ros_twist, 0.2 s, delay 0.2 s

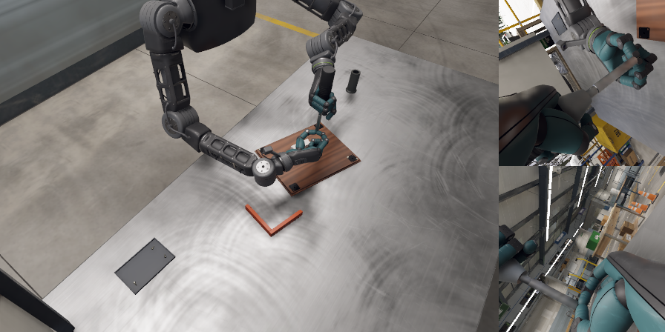R 536 -63 182, -30 92 25, 95 31 2, 0, tips 18 39 106, 20 52 107, 7 45 63, -11 43 55. L 600 -85 303, 96 -15 -23, 22 92 33, 0, tips 37 -65 102, 20 -35 72, 5 -34 71, -9 -30 68. Base. Camera 936 -801 962, -45 47 -76, 72 69 0

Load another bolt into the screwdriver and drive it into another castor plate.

right_twist: {linear: {x: 0.000, y: 0.000, z: 0.000}, angular: {x: 0.00, y: 0.00, z: 0.00}}
right_gripper: {position: 0.000}
right_thumb: {thumb_x: 0.000, thumb_y: 0.000, thumb_z: 0.000}
right_index: {index_x: 0.000, index_y: 0.000, index_z: 0.000}
right_middle: {middle_x: 0.000, middle_y: 0.000, middle_z: 0.000}
right_ring: {ring_x: 0.000, ring_y: 0.000, ring_z: 0.000}
left_twist: {linear: {x: 0.000, y: 0.006, z: 0.013}, angular: {x: 0.00, y: 0.00, z: 0.00}}
left_gripper: {position: 0.000}
left_thumb: {thumb_x: 0.000, thumb_y: 0.000, thumb_z: 0.000}
left_index: {index_x: 0.000, index_y: 0.000, index_z: 0.000}
left_middle: {middle_x: 0.000, middle_y: 0.000, middle_z: 0.000}
left_ring: {ring_x: -0.005, ring_y: 0.000, ring_z: -0.005}
cmd_vel: {linear: {x: 0.000, y: 0.000}, angular: {z: 0.00}}
